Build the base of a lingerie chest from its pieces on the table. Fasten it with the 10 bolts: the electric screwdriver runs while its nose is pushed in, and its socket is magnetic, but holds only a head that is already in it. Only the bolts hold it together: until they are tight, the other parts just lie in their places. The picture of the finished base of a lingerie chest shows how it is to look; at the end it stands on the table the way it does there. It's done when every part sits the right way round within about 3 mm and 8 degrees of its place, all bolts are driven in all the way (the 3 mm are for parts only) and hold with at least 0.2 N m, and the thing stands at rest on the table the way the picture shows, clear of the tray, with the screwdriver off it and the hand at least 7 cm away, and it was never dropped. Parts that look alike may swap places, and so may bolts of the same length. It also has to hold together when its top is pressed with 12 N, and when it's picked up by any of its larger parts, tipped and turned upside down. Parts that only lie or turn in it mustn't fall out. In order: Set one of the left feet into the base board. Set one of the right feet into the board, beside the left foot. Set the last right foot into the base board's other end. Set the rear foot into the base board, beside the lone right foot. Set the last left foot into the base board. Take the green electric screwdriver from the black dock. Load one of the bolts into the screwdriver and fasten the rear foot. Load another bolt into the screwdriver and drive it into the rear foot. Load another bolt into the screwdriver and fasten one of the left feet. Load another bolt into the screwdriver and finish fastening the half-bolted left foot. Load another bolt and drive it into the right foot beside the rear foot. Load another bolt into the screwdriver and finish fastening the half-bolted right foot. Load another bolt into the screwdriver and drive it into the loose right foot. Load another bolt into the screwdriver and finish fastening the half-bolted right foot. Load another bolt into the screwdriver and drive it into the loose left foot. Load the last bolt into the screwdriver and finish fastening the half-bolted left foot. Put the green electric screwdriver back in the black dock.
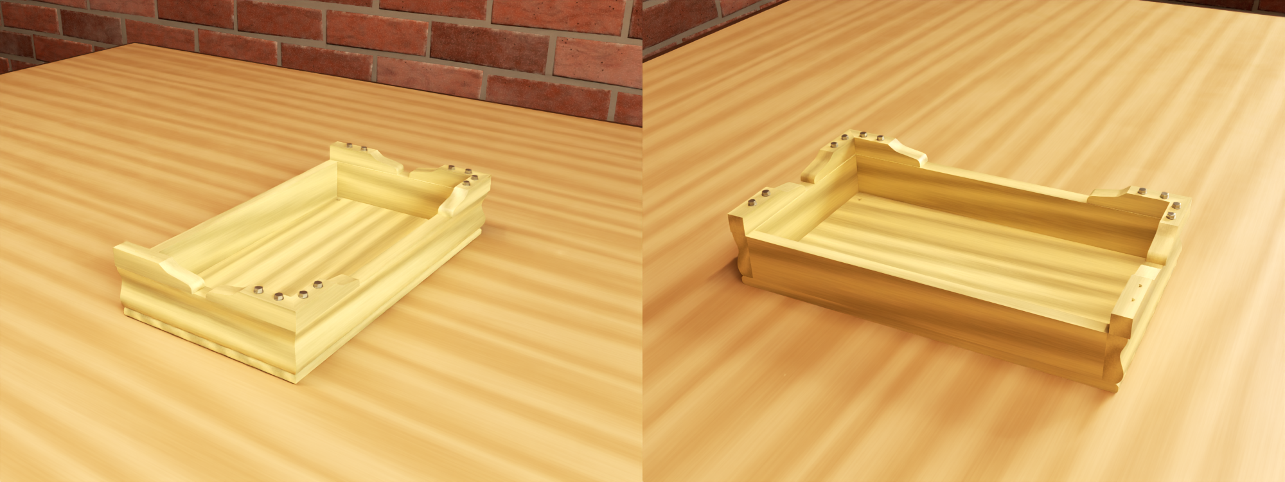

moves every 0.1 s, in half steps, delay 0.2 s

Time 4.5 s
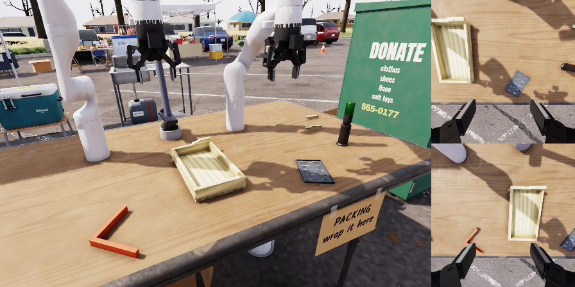C525 R455530423501600500591500541086e383438454 L552534441500600500591500541086e572452517

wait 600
R498502499500502500500 L502500501500498500500
R492506493500506500500 L505504506500492500500
R482512484500514500495 L507508511500484500500
R465522471500526500500 L513514519500474500500
R449532462500536500483 L522518525500464500500
R437542452500544500500 L528524533500452500500
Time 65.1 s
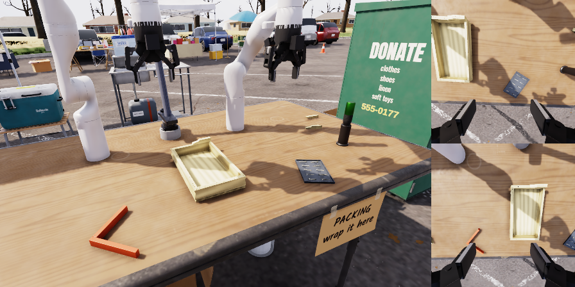C525 R453531422500600500593500537085e382438454 L553535442500600500589500546086e571452518

R430546448500550500486 L529526538500446500500
R425548444500552500500 L530528540499444502500
R427544445499552498486 L532526541499444502494
R427546443498552499500 L532528541500444500500
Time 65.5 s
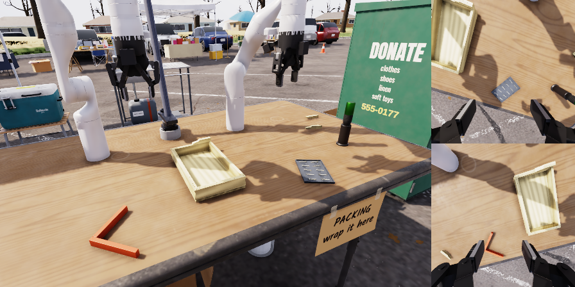C525 R442539414500600500599500511063e379438455 L557539448500600500573500569086e567448525

R427546445500552500495 L530526540500444500489
R425550444500552500500 L530528540498444499500
R425548444498552499500 L530526540498444499495
R427550445500552500500 L530528540500444500500
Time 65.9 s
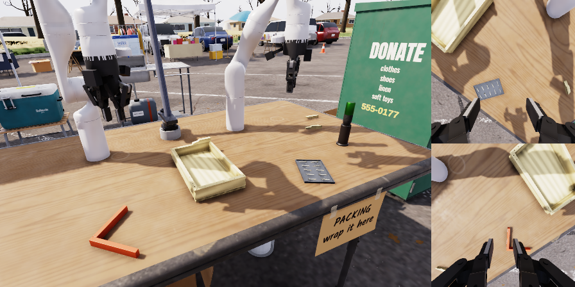C525 R427549402500600499596500473034e377438454 L563545456500600500539500592075e561445532

R428548446500552500500 L532528541500444500495
R436542450500546500500 L530528538500444500500
R445534459498538501500 L532526539500444500495
R461524470498526501500 L530526538500444500500
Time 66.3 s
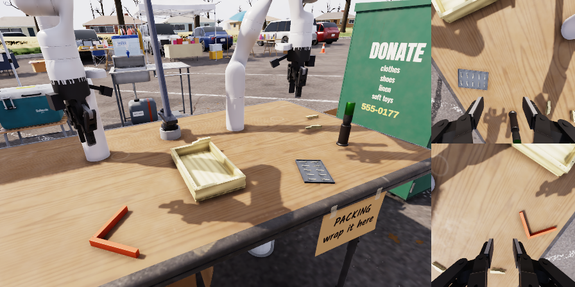C525 R411559390500600500579500439033e378439447 L569551465500600500498500600065e555442537

R474516482498516499500 L530528538498444499495
R488508490500508500500 L530528538498444499500
R496502499 L530528540500442500495
L530528540500444500500
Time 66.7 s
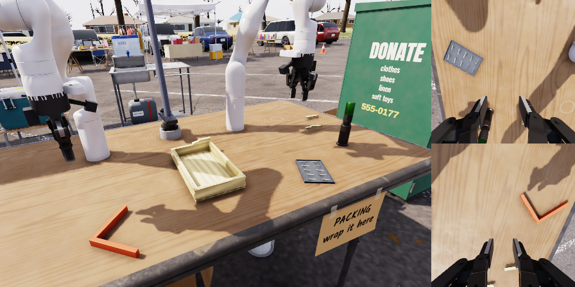C525 R401566382500600499561499420033e379440442 L576558474500600500452500588053e551441538

L530528538500444500495
L532528539500444500500e505502506
L530528538500444500496
L530528540501444498500
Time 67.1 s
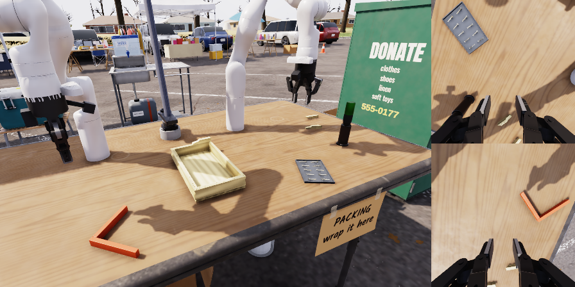C525 R400566382500600500560500420033e379440442 L582564483500600500420500560042e550441539

L530526538501444498497
L530528540500444500500
L530528540500444500500
L530528540501444498500
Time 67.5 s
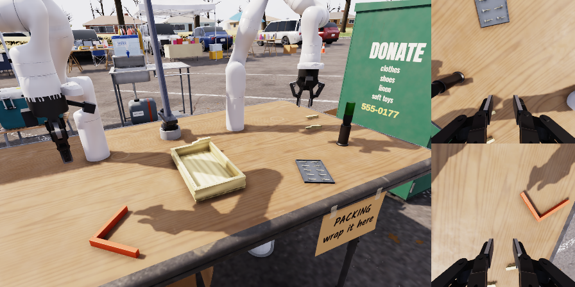C525 R400566382500600500560500420033e379440442 L588569490500600500404500528035e551441539

L530526540501444498500
L529528542501444498500
L530528540501444498500
L530528538500444500500e524508505
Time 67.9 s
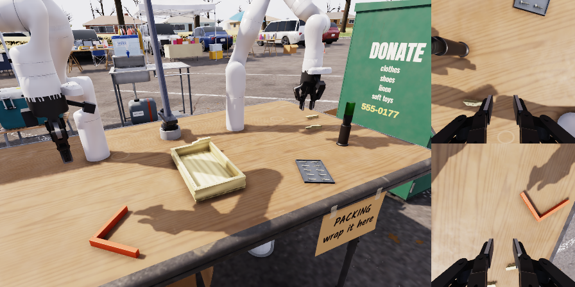C525 R400566382500600500560500420033e379440442 L595576499500600500402500481035e554442539

L530528538500444500500
L532528541501444498500
L530528538501444498500
L530526538500444500500
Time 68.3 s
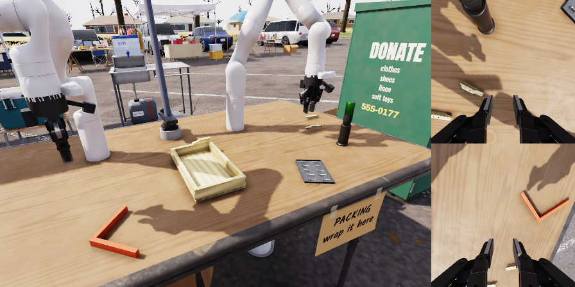C525 R400566382500600500560500420033e379440442 L601582507500600500418499442035e559444539

L530526538501444498500
L530528540501444498500
L529528538500444500500
L530530538500446500500
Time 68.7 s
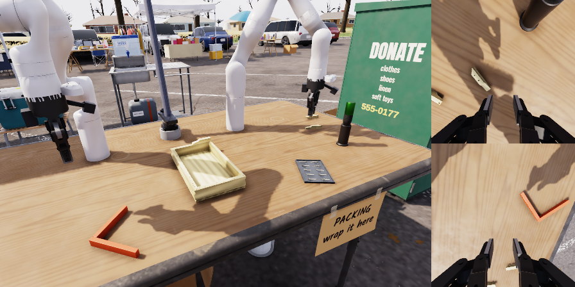C525 R400566382500600500560500420033e379440442 L608588515500600500449500414035e565447539

L529530536501450498500
L523534530502460499500
L517534520502470501500
L509534511500482500500
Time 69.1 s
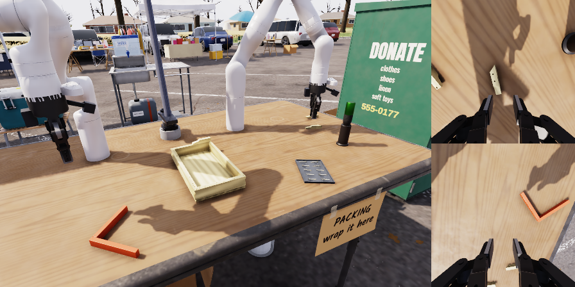C525 R400566382500600500560500420033e379440442 L614595523500600499486499401035e572450538

L507528506501492498500
L501522502
L501516498500500500500
hold
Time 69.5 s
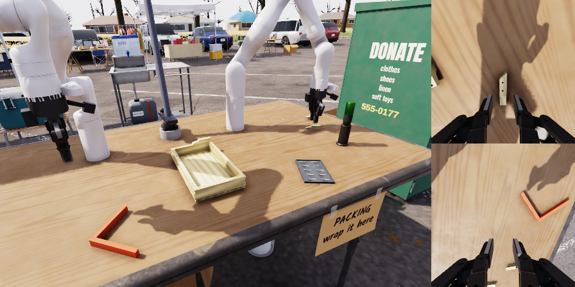C525 R400566382500600500560500420033e379440442 L617601527500600500502500400035e578454537

hold
hold
hold
hold
hold
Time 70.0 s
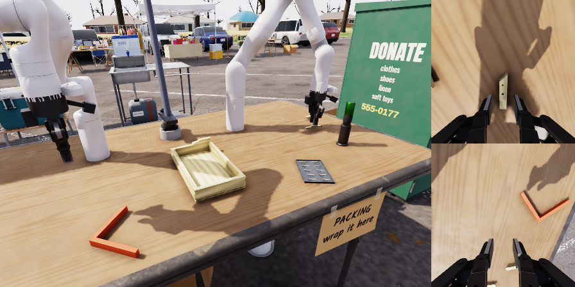C525 R400566382500600500560500420033e379440442 L617604526500600500502500400035e580455537

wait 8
L498504499
L498508499
L498514499
L500520500500502500500
L500522500
L500516500
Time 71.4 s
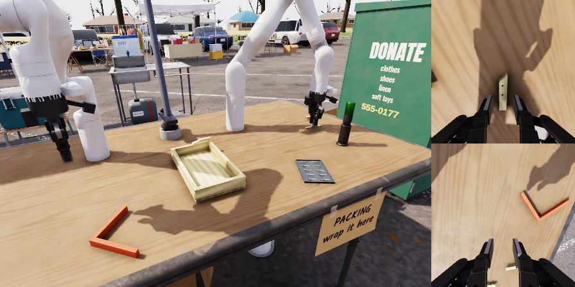C525 R400566382500600500560500420033e379440442 L617605526500600500502500400035e581456536

L500510500
hold
hold
hold
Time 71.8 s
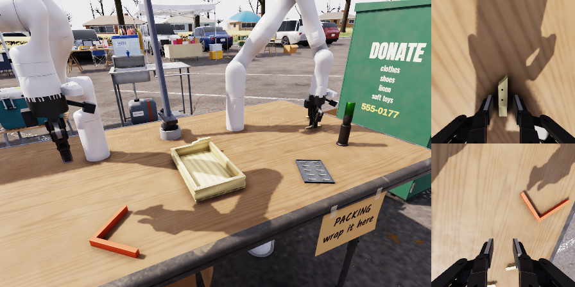C525 R400566382500600500560500420033e379440442 L617609526500600500501500400035e584458536

L500498500500500500465
hold
hold
hold
hold
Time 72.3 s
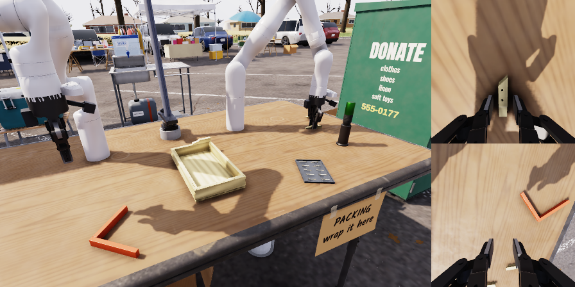C525 R400566382500600500560500420033e379440442 L617609526500600500501500400025e584458536

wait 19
L500494500
L500486500
L499474498500502500500
L492468493500504500500e472480509
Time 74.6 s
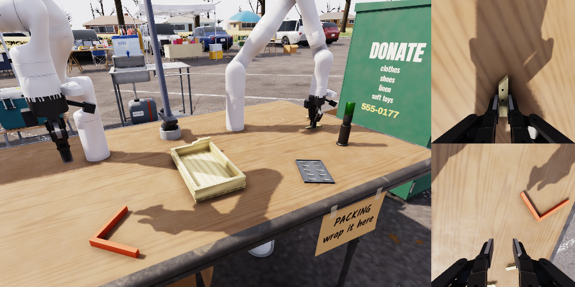C525 R400566382500600500560500420033e379440442 L617608526500600500501500400013e583458536

L481462480500512500500
L468462468500520500500
L453466449500528500500
L439472438500536500500
